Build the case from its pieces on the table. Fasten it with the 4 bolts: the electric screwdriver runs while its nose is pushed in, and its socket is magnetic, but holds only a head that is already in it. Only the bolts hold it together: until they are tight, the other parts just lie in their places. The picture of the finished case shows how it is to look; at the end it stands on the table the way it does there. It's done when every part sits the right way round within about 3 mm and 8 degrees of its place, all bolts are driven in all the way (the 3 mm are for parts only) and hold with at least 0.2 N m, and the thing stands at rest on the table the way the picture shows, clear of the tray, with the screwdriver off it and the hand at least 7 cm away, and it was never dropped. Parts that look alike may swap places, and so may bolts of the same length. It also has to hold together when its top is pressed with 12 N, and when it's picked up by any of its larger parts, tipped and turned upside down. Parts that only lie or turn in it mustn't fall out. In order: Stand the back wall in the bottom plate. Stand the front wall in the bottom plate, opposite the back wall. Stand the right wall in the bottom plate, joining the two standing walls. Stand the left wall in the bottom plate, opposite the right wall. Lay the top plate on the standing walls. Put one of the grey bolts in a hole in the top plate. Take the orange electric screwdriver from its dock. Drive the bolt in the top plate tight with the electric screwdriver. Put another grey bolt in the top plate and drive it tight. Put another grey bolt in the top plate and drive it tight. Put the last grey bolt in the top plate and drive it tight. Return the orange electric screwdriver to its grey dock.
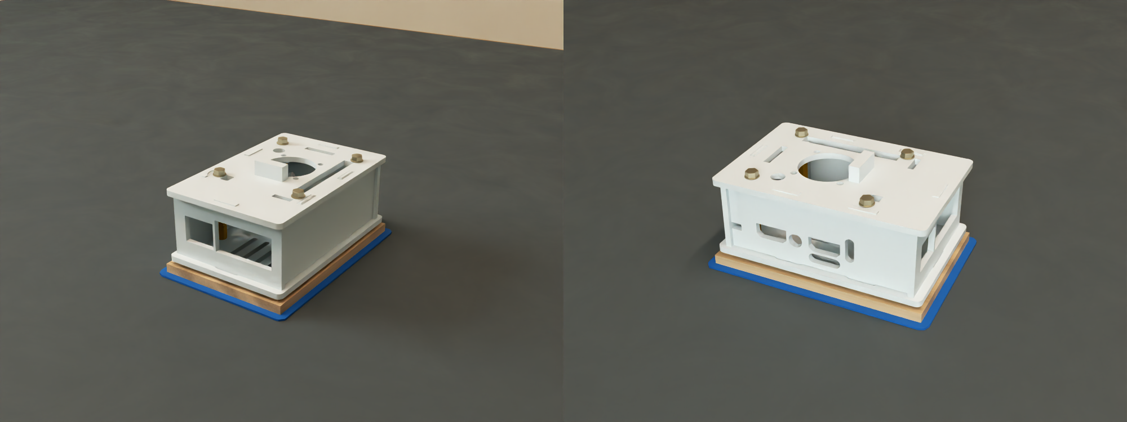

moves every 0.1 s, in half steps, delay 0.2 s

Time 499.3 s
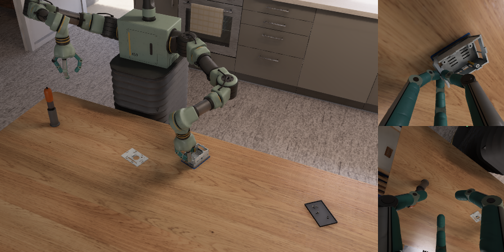C538 R370724632500600499593499464061t500461641i533520640m466519641e325671686 L511777553515597517562478575000t500508646i506495645m495495646e550711595

L501496502503498501500
L499490498509498499500
L497486492518498498500
L492482488522498497500
L492482488521496498500
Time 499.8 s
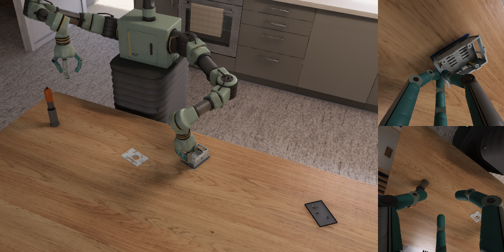C538 R370724632500600499593500464061t500461641i533520640m466519641e325671686 L511776553515597520562475575000t500509646i506495645m495495646e548710594

L492484491515498497500
L495490496509498499500
hold
hold
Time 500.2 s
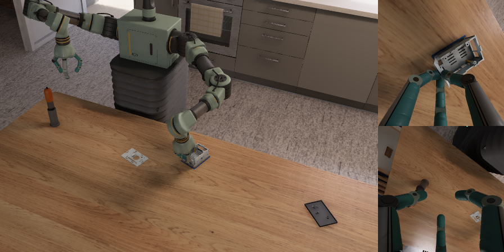C538 R370724632500600499593500464061t500461641i533520640m466519641e325671686 L510774551516594530560467573000t500509646i506495645m495495646e541708591

hold
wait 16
L502498503
L505502507498500501500
L506506508497500502500
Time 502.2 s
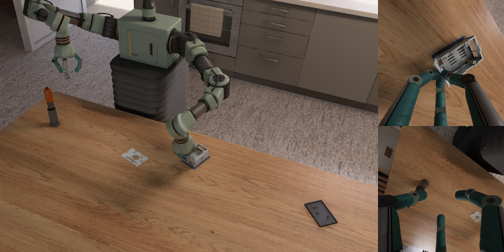C538 R370724632500600499593500464061t500461641i533520640m466519641e325671686 L510774551516594530560466572000t500509646i506495645m495495646e541708591

L507510510
L507510510497500502500
L506510508
L505508507
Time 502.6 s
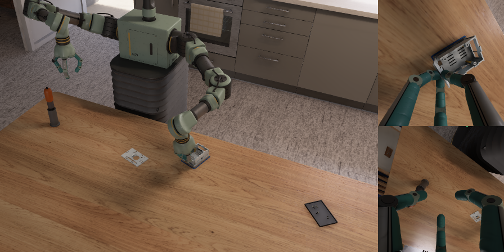C538 R370724632500600499593500464061t500461641i533520640m466519641e325671686 L511776552515594529560468573000t500509646i506495645m495495646e543709592

L501506504
hold
L499500503
hold
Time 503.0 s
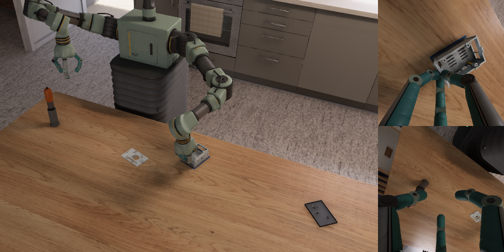C538 R370724632500600499593500464061t500461641i533520640m466519641e325671686 L511777553515595529560469573000t500509646i506495645m495495646e544710592

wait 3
L501498502499500498500
L501498502498502497500
L501498502497502495500
L500498500497502495500
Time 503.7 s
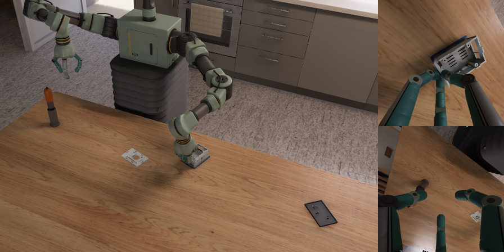C538 R370724632500600499593500464061t500461641i533520640m466519641e325671686 L511777553515595528560468573000t500509646i506495645m495495646e544710592

L500498500494502495500
L498498501493502493500
L497498502492504491500
L497500502490504490500
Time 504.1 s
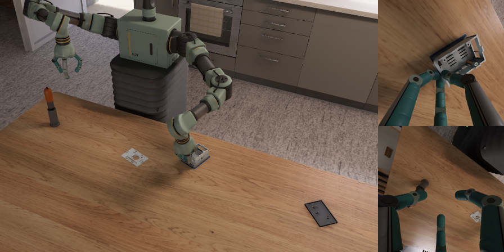C538 R370724632500600499593500464061t500461641i533520640m466519641e325671686 L511777552518595526560468573000t500509646i506495645m495495646e544710592

L496498505489504491500
L497498507488504493500
L498496508489502498500
L500496507492502503500
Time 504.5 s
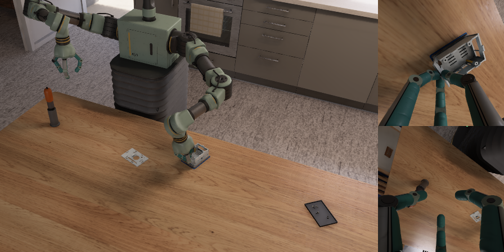C538 R370724632500600499593500464061t500461641i533520640m466519641e325671686 L511777553523595521560469574000t500509646i506495645m495495646e544709592

L500496507495500506500
L499496506500498510500
L499496503501498512500
L500498500502498513500
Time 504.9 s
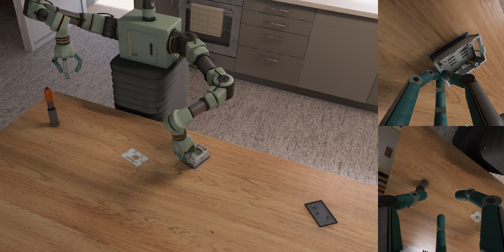C538 R370724632500600499593500464061t500461641i533520640m466519641e325671686 L511777553522596517561473574000t500509646i506495645m495495646e547710594

L502500499500498510500
L502500499495500506500
L503500501
L502500503495500503500
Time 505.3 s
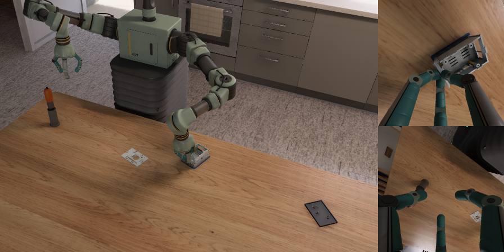C538 R370724632500600499593500464061t500461641i533520640m466519641e325671686 L510777553516597518562476575000t500509646i506495645m495495646e548711595

L503498505496500505500
L503498508
hold
hold
